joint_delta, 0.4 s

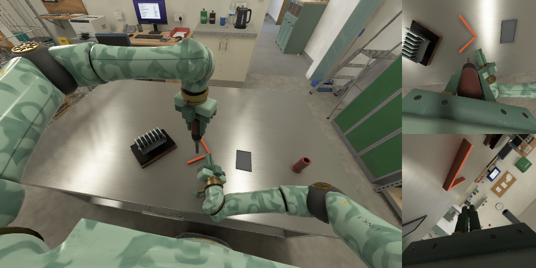R joints 52 13 -110 97 -9 -99 -6, 445 33 101, 95 25 -20, -9 80 59, 5. L joints 102 27 -91 107 130 -110 95, 428 80 296, 0 0 -100, -35 -94 0, 37. Torso joints 354. Base. Head 10 50. Camera 137 13 626, 63 11 -77, 17 -98 0

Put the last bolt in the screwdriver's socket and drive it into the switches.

R567458379473448491366502 L502500500500502499500490
